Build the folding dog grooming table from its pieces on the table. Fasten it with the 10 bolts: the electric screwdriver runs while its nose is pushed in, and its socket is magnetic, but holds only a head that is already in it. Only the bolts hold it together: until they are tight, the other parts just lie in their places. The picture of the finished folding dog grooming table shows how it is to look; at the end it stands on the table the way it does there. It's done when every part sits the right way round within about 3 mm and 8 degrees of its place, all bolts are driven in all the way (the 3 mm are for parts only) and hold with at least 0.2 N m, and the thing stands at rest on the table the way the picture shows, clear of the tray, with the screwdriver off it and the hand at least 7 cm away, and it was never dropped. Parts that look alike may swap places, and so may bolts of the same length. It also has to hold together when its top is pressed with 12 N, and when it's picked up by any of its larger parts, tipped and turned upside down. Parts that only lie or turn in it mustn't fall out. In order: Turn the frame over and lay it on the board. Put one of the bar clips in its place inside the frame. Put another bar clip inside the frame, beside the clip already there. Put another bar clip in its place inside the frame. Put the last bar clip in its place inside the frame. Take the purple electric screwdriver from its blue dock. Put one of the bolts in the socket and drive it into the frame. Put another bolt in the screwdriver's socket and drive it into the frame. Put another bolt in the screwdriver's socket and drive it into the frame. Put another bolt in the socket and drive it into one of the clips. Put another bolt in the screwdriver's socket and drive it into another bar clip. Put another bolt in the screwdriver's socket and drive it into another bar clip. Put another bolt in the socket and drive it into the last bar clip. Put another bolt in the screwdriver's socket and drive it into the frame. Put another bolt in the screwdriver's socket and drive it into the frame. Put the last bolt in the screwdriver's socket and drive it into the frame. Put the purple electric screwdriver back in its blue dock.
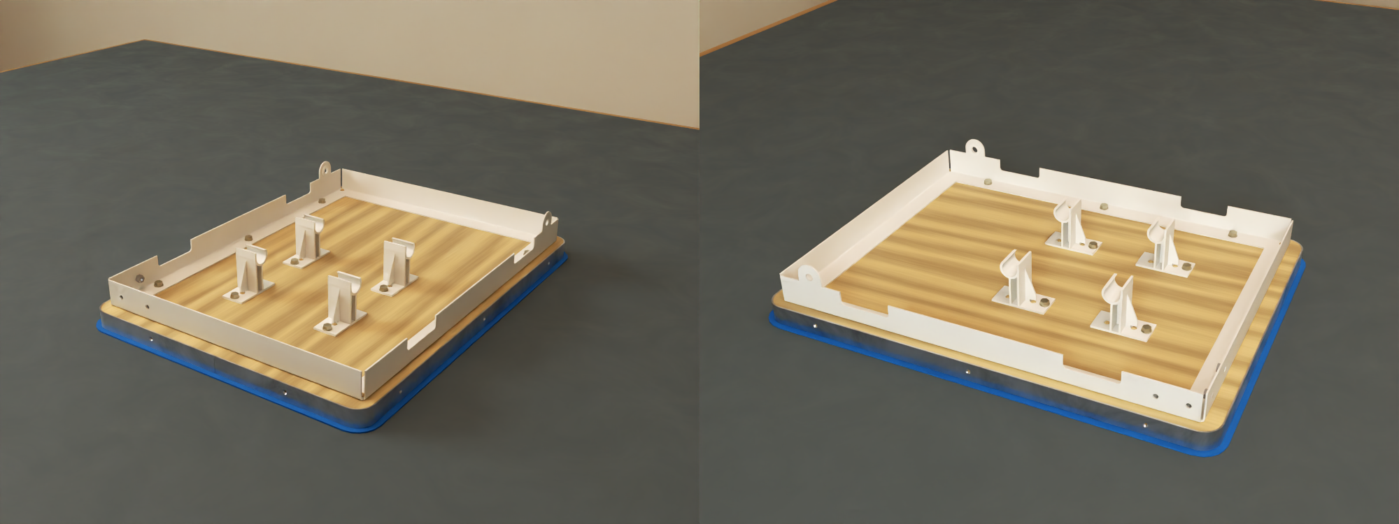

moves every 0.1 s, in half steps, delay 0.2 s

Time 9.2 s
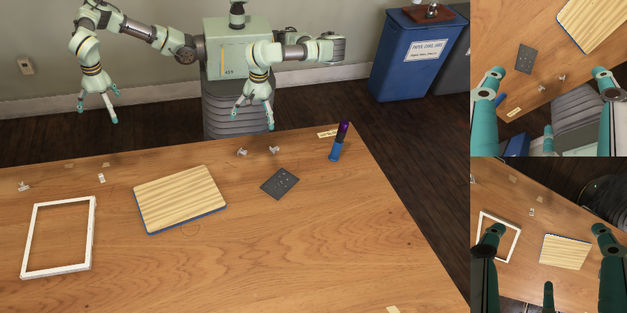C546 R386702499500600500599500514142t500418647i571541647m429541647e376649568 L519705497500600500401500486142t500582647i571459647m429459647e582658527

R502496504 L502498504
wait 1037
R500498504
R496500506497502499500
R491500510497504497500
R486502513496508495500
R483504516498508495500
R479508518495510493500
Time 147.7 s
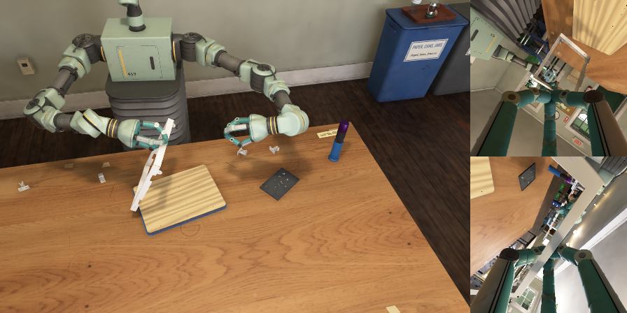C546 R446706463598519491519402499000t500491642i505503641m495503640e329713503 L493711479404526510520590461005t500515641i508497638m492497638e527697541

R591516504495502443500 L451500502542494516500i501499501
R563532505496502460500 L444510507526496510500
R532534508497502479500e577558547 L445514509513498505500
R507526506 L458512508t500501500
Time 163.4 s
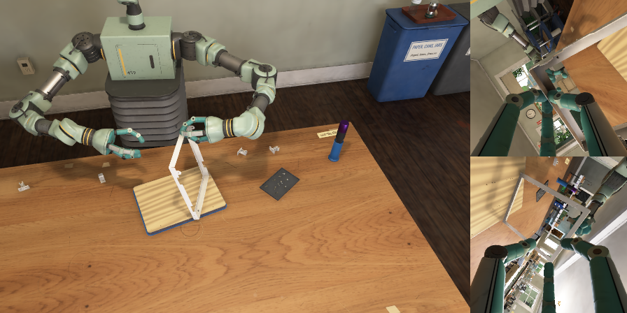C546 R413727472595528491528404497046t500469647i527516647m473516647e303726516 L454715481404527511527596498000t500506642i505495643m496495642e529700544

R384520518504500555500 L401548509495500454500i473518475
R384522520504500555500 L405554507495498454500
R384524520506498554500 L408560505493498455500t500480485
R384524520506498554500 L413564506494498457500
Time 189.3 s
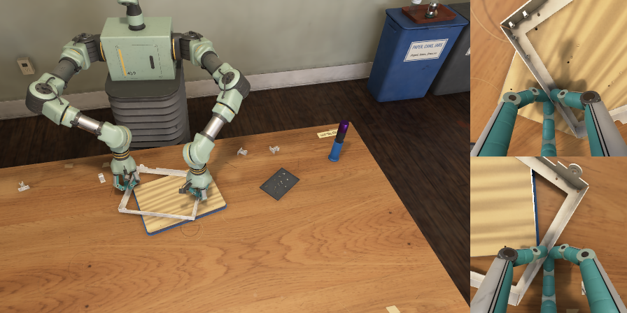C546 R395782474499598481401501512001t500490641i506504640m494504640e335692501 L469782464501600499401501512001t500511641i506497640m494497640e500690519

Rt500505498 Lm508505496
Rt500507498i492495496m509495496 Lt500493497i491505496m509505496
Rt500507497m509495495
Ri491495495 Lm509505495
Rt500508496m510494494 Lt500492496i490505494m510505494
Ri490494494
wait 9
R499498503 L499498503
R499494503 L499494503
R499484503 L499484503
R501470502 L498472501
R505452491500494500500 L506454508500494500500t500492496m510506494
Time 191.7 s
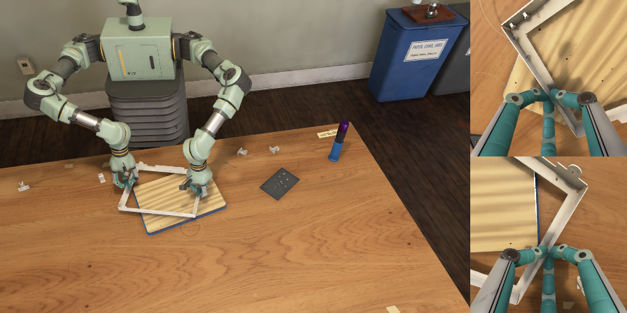C546 R396776473499598481400501509000t500491643i506503642m494503642e335688501 L470776465501600500400501509000t500509643i506497642m494497642e502685520

R563496414500442500500m511494493 L540498561503442501500e554504539
R563510420500446500500t500509495i489493493m511493493 L532512558501446502500t500491495e553524536
R558522433498452501500 L523524551501452502500t500491495i488507493m512507493
R542532456497466499500t500509495 L514532537500468500500
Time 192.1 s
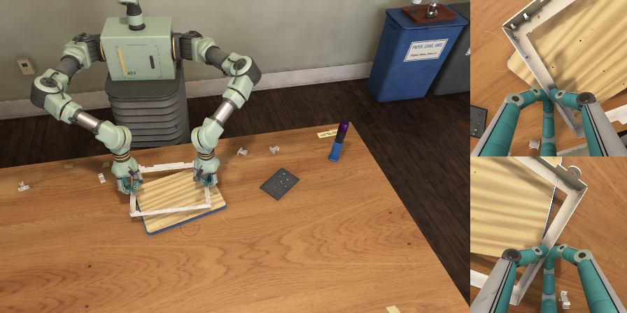C546 R405771460504598482402501480000t500492644i506504642m494504642e343687500 L477771474501600500402501480000t500509644i506496643m494496643e511681528

R522536480m512493493 L505534522500482500500i488507492
R505532496 L500528509t500490495
R497520503 L497518503
R497508503t500510495i488493493m512493492 L498508501
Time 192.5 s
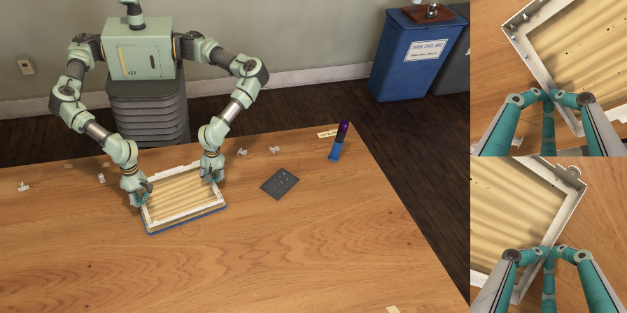C546 R413776450508598483409501458000t500492644i506504643m494504643e354695500 L481777481500600500409500458000t500509644i506497643m494497643e517686532

Lm513508492
Ri488493492 L499498503
Rm512492492 Lt500489494i487507492
Rt500511494
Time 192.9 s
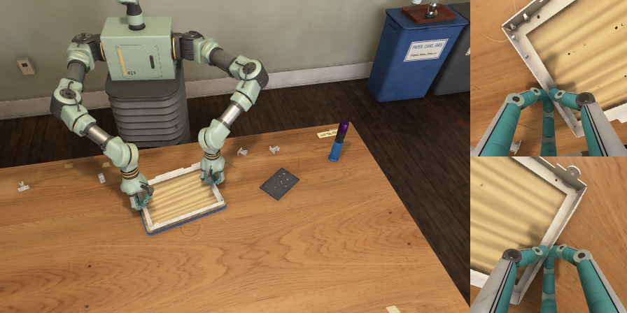C546 R413779450509598483409501458000t500491644i506504643m495504643e354697500 L480780481500600500409500458000t500509644i506497643m494497643e517688532

hold
Li487508491m513508491
Ri488492492
Rm513492491
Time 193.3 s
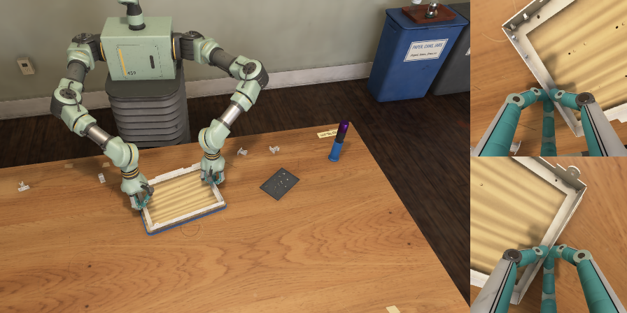C546 R413780450509598483409501458000t500492644i506504643m494504643e354697500 L480780481500600500409500458000t500509644i506497644m495497644e517688532

hold
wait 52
R498498505
R499500507 L499498503
R500502509 L500500504
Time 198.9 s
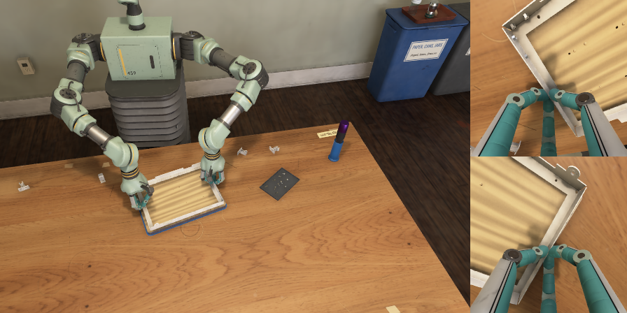C546 R413780450509598483409501458000t500492644i506504643m494504643e354697500 L480780481500600500409500458000t500509644i506497644m495497644e517688532

R499500507 L500502504
R498500505
L499500503
R497500503 L499500503
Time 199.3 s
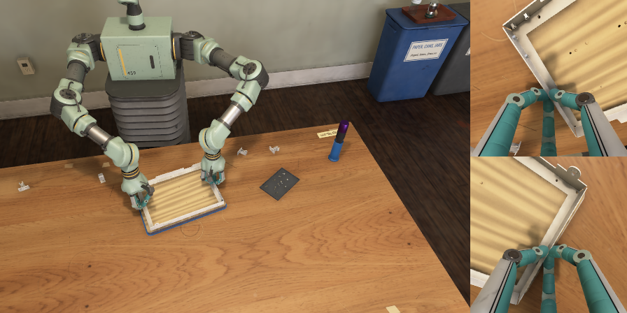C546 R413780451509598483409501458000t500492644i506504643m494504643e354697500 L481780481500600500409500458000t500509644i506497644m495497644e518688532

R496502502 L499502503
R496504502 L499502503
hold
hold
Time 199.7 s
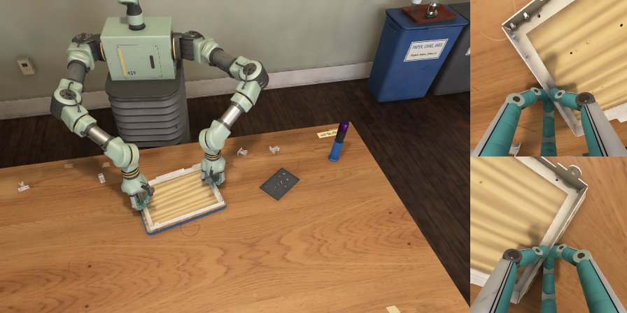C546 R413781451509598483409501458000t500492644i506503643m494503643e354698500 L481781481500600500409500458000t500509644i506497643m495497644e518689532

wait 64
R498498501 L499498503
R498496501
L497496503
R496496502
hold
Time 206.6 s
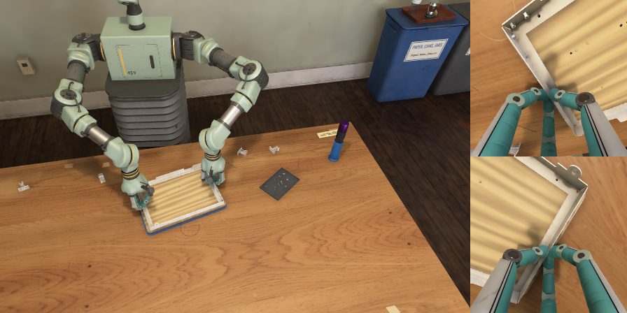C546 R413781451509598483409501458000t500491644i506503643m494503643e354698500 L481781481500600500409500458000t500509644i506497643m495497644e518689532

R497498503
L497498503
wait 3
R497498503 L498498501
R495498504 L500498500
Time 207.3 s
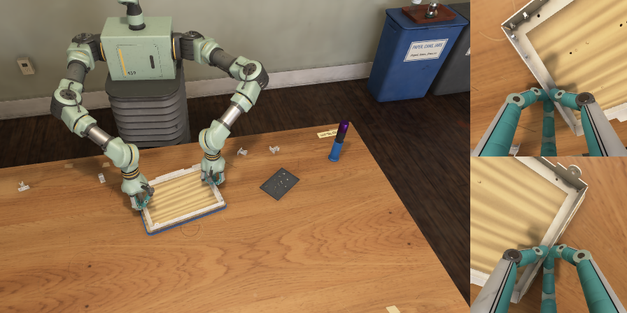C546 R413781451509598483409501458000t500491644i506503643m494503643e354698500 L481781481500600500409500458000t500509644i506497643m495497644e518689532

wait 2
Ri487493492 L499498503
R499498503
hold
R499500503 L499500503
